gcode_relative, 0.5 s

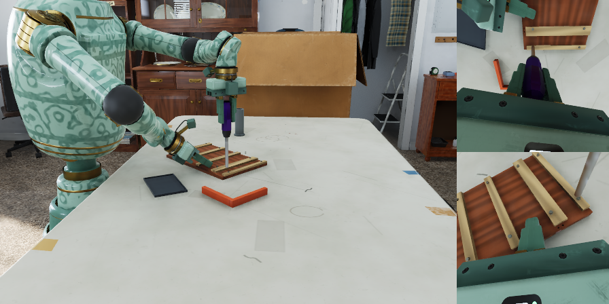R 446 -11 24, 69 41 -60, 51 -86 0, 0. L 517 -61 187, 0 -1 -100, 81 58 0, 27. Base. Camera 684 -1241 458, -13 94 -30, 99 13 -1

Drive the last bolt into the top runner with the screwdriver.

T1 G91 G1 X-0.1 Y-0.5 Z1.0
T2 G91 G1 X-29.8 Y25.3 Z8.2 A0.0 B0.0 C0.0 S0.0
